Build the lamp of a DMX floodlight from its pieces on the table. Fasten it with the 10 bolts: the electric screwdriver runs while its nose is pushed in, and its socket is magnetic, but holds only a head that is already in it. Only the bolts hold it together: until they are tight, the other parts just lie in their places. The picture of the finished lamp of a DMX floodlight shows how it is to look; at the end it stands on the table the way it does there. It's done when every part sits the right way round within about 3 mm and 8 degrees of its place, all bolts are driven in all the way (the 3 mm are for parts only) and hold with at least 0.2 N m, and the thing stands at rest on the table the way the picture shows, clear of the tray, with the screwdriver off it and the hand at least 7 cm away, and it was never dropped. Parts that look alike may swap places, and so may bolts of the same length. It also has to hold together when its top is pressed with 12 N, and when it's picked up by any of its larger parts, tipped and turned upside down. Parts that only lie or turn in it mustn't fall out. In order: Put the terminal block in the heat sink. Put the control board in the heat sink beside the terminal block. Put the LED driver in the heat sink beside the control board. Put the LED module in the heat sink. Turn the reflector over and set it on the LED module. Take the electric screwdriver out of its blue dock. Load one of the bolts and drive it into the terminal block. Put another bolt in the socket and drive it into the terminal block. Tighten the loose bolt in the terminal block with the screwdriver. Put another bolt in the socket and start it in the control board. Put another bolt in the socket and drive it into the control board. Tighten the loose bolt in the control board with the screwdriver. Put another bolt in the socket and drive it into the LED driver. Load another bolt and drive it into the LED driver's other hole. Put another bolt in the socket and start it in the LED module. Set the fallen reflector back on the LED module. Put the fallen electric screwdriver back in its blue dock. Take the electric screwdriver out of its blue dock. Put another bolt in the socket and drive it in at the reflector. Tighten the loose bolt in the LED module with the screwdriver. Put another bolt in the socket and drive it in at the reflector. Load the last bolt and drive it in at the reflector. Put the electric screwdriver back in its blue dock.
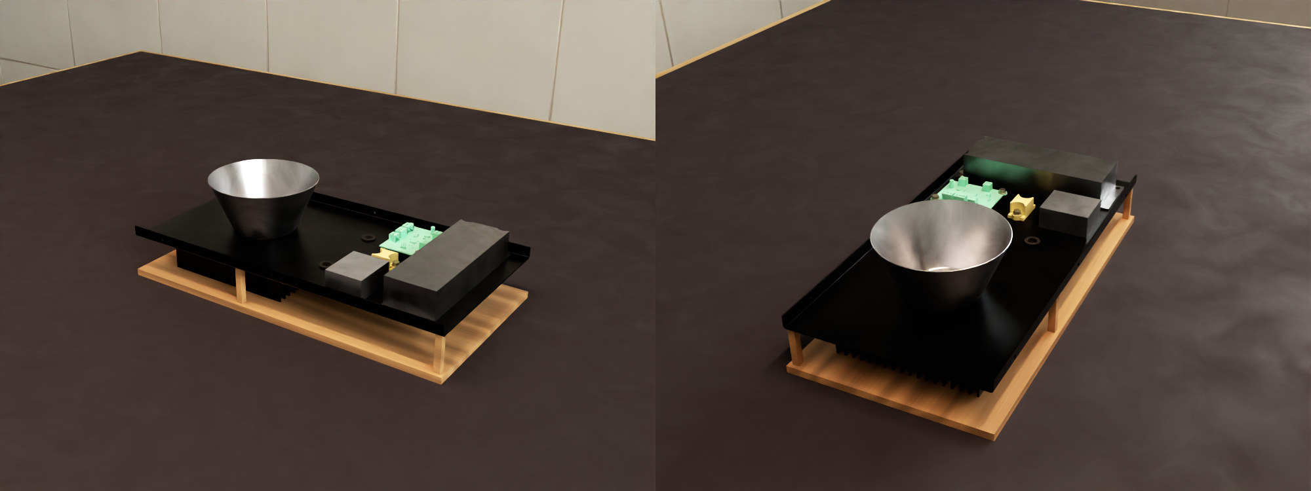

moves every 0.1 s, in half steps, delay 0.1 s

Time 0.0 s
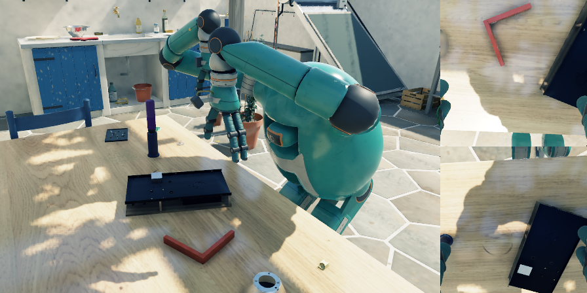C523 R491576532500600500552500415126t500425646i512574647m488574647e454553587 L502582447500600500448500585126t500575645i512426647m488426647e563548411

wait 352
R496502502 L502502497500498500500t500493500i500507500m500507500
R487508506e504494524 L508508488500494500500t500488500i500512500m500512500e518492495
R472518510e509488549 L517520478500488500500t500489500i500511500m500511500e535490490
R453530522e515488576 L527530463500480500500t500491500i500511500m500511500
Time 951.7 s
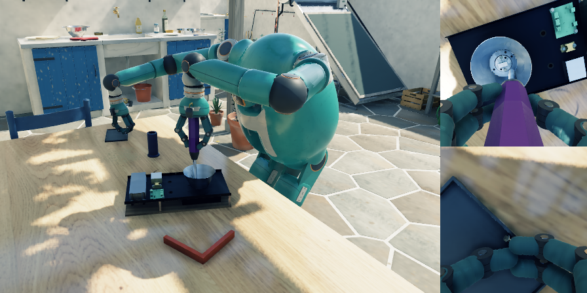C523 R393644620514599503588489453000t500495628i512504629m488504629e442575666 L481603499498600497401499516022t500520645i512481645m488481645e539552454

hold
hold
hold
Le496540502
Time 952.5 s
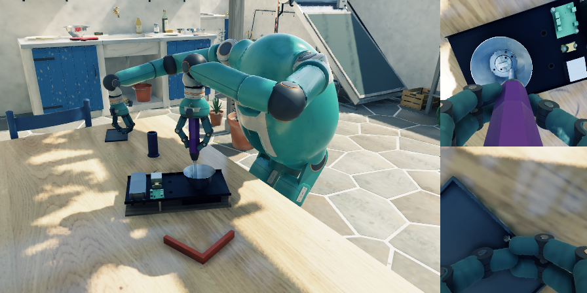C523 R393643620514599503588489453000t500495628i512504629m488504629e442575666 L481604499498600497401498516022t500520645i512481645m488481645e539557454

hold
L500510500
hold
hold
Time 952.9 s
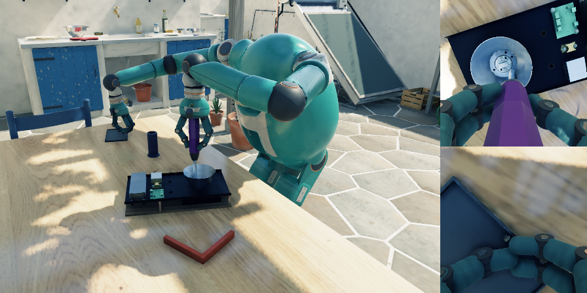C523 R393643620514599503588489453000t500495628i512504629m488504629e442575666 L481604499498600497401498516022t500520645i512481645m488481645e539557454

L501510498
hold
hold
hold
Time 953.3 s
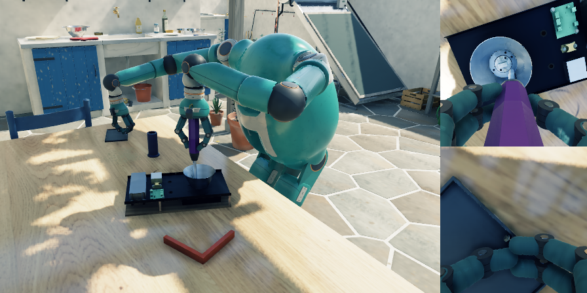C523 R393643620514599503588489453000t500495628i512504629m488504629e442575666 L481604499498600497401498516022t500520645i512481645m488481645e539557454

L501510498
hold
Lt500483493
L502510501
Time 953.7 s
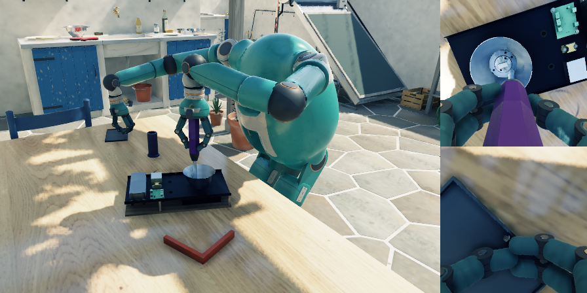C523 R393643620514599503588489453000t500495628i512504629m488504629e442575666 L481604498498600497401498516022t500520645i512480645m488481645e539557454

Lm500512496
hold
L501510498i500514495
hold
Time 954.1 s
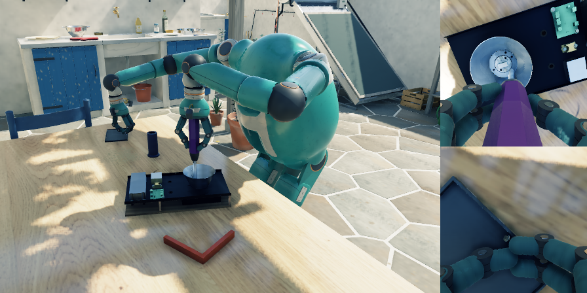C523 R393643620514599503588489453000t500495628i512504629m488504629e442575666 L481604499498600497401498516022t500520645i512480645m488481645e539557454

hold
Le499528502
hold
Lt500482493
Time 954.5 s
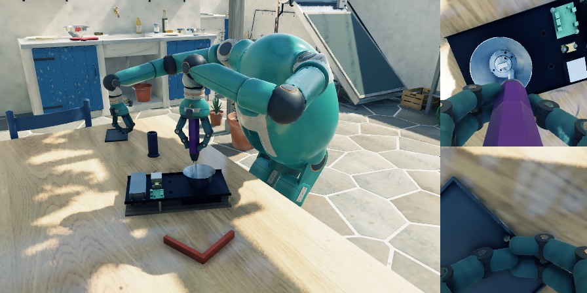C523 R393644620514599503588489453000t500495628i512504629m488504629e442575666 L481604498498600497401498516022t500520645i512480645m488481645e539559454

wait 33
Lm500512497
L500508500
L500502500e503492499
L501496498
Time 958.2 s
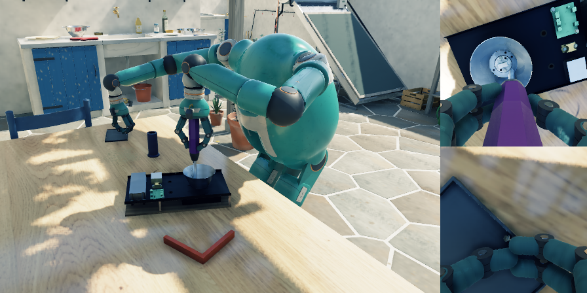C523 R393643620514599503588489453000t500495628i512504629m488504629e442575666 L481604498498600497401498516022t500520645i512480645m488481645e539560454

L501490498e502476497
L501486498
L500480500t500483493
L499478502i500514495
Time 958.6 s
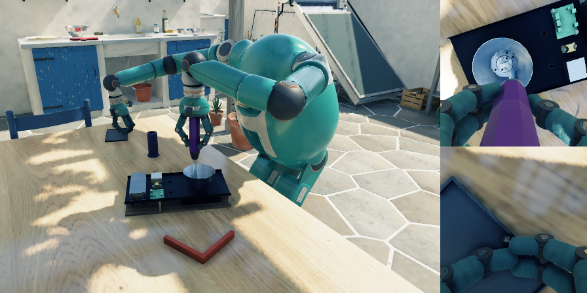C523 R393644620514599503588489453000t500495628i512504629m488504629e442575666 L481602498499600497401499516023t500520645i512480646m488481646e539557454

Lt500484494i500513496m500512496
hold
Lt500485494m500511496
hold
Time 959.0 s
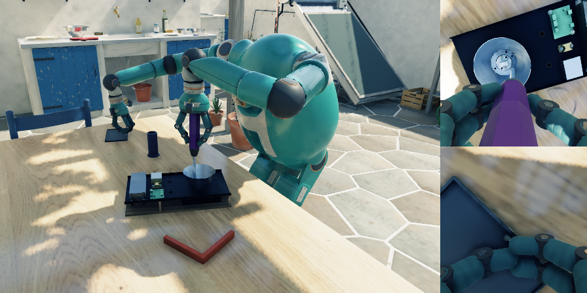C523 R393643620514599503588489453000t500495628i512504629m488504629e442575666 L481600498498600497401499516023t500520645i512480646m488481646e539555454

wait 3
Li500512496
hold
hold
Lt500486495
hold
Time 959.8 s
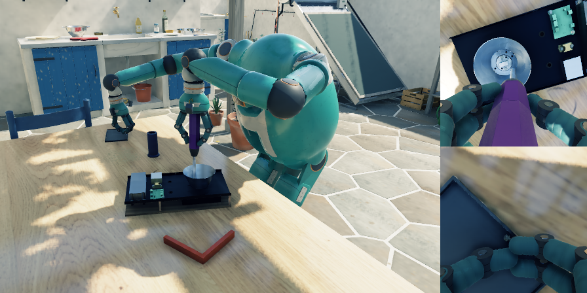C523 R393643620514599503588489453000t500495628i512504629m488504629e442575666 L481600498498600497401499516023t500520645i512480646m488481646e539555454

hold
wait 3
Lm500510497
hold
hold
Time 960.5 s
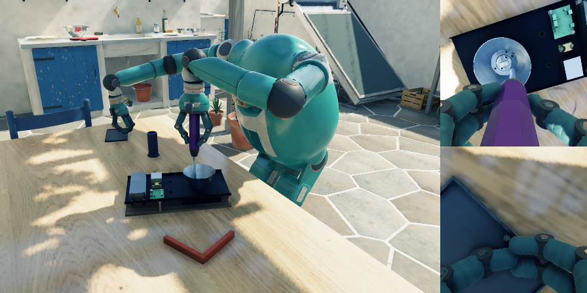C523 R393643620514599503588489453000t500495628i512504629m488504629e442575666 L481600498498600497401499516023t500520645i512480646m488481646e539555454

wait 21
Lm500511496
Lt500486495
hold
hold
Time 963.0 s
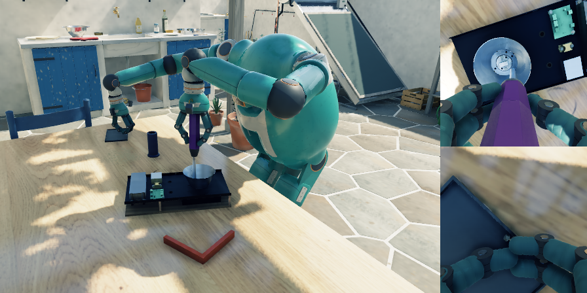C523 R393644620514599503588489453000t500495628i512504629m488504629e442575666 L481600498498600497401499516023t500520645i512480646m488481646e539555454

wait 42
R500498500
R500490500500502500500t500501499i500499500m500499500
R500480500502506501500t500497501i500503501m500503501
R503480499504522501500t500495501i500505501m500505501
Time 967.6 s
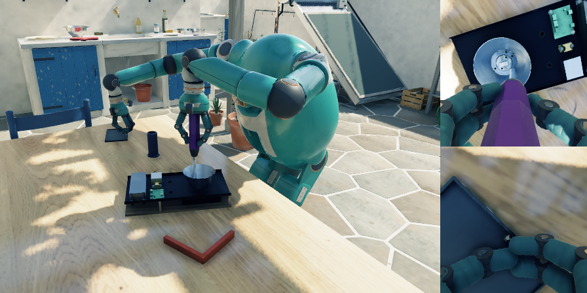C523 R393643620514599503587489453000t500495628i512504629m488504630e442574667 L481600498498600497401499516023t500520645i512480646m488481646e539555454

R503486499506540499500t500495501i500505501m500505501
R502492501508554498500e498492499
R503494502510560499500m500502500
R504496501510562499500
